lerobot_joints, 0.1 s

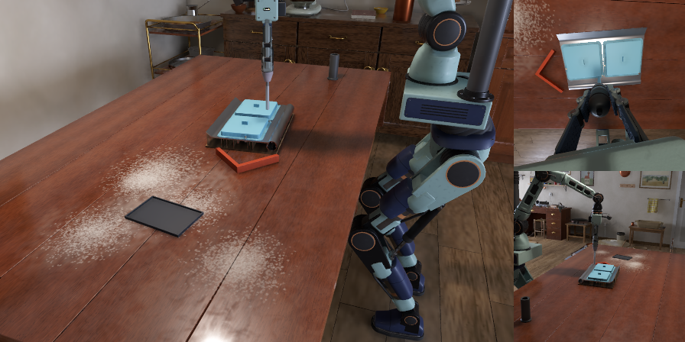R joints -15 23 8 94 -5 64 8, 487 178 231, -1 -3 -100, 30 -95 2, 36. Torso joints 307. Base. Camera 98 1337 554, 30 -82 -49, -94 -34 0
{"j1.pos": -15.3, "j2.pos": 22.9, "j3.pos": 8.5, "j4.pos": 94.4, "j5.pos": -4.6, "j6.pos": 64.4, "j7.pos": 8.2, "grip.pos": 26, "t1.pos": 306.7, "forward.pos": 0.0, "left.pos": 0.0, "turn_left.pos": 0.0}

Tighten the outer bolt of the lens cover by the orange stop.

{"j1.pos": -18.9, "j2.pos": 25.7, "j3.pos": 9.3, "j4.pos": 87.5, "j5.pos": -4.9, "j6.pos": 68.6, "j7.pos": 12.0, "grip.pos": 19, "t1.pos": 306.8, "forward.pos": 0.0, "left.pos": 0.2, "turn_left.pos": 0.0}
